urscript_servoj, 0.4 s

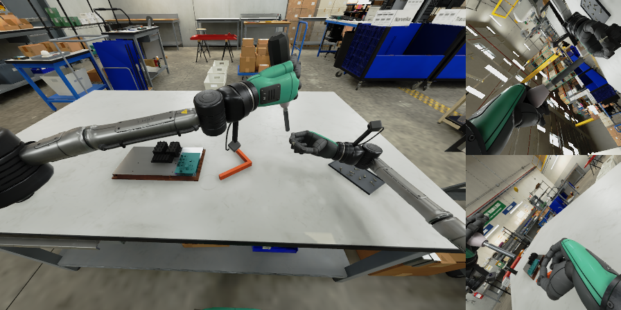R joints 48 47 -34 75 146 -64 -2, 573 -167 120, -36 93 1, 93 36 0, 0, tips 17 39 106, 19 52 108, 6 43 70, -10 41 63, -21 39 56. L joints 97 33 -82 110 -14 -22 10, 607 -109 309, 95 -28 9, 29 95 -13, 0, tips 16 -62 116, 22 -47 118, 5 -32 116, -10 -38 76, -22 -36 73. Torso joints 149. Base. Head 2 29. Camera 202 2 430, 72 2 -69, 3 -100 -1
servoj([0.8378, 0.8134, -0.5872, 1.3100, 2.5413, -1.1141, -0.0264]) # right
rq_move(255) # right
set_thumb([0.017, 0.039, 0.106]) # right
set_index([0.019, 0.052, 0.108]) # right
set_middle([0.006, 0.043, 0.070]) # right
set_ring([-0.010, 0.041, 0.063]) # right
set_little([-0.021, 0.039, 0.056]) # right
servoj([1.6955, 0.5806, -1.4375, 1.9124, -0.2523, -0.3858, 0.1705]) # left
rq_move(255) # left
set_thumb([0.016, -0.062, 0.116]) # left
set_index([0.022, -0.047, 0.118]) # left
set_middle([0.005, -0.032, 0.116]) # left
set_ring([-0.010, -0.038, 0.076]) # left
set_little([-0.022, -0.036, 0.073]) # left
set_torso([0.149])
set_base([0.000, 0.000, 0.0000])
set_head([0.0265, 0.5049])

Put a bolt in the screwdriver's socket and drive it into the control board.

servoj([0.7506, 0.7807, -0.5087, 1.3981, 2.5138, -1.0469, 0.0169]) # right
set_thumb([0.018, 0.040, 0.105]) # right
set_index([0.019, 0.051, 0.107]) # right
servoj([1.6305, 0.5563, -1.4262, 1.8943, -0.3072, -0.3854, 0.1702]) # left
rq_move(254) # left
set_thumb([0.024, -0.074, 0.109]) # left
set_index([0.019, -0.036, 0.112]) # left
set_middle([0.004, -0.032, 0.116]) # left
set_ring([-0.010, -0.040, 0.066]) # left
set_little([-0.021, -0.039, 0.059]) # left
set_base([0.000, 0.000, 0.0001])
